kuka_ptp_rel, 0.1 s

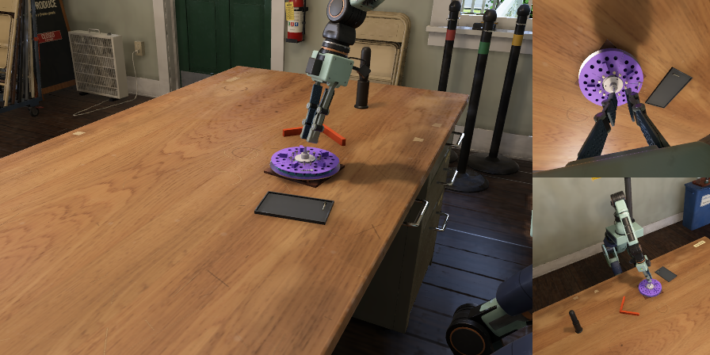R joints 32 41 17 93 11 46 -75, 574 -102 101, 14 29 -95, -76 65 8, 21. Torso joints 306. Base. Camera 156 946 509, 41 -81 -42, -89 -46 1

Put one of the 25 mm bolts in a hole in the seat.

PTP_REL {A1 -4.05, A2 -1.02, A3 -2.71, A4 1.07, A5 -1.57, A6 -0.62, A7 6.34}
GRIP(23.8)
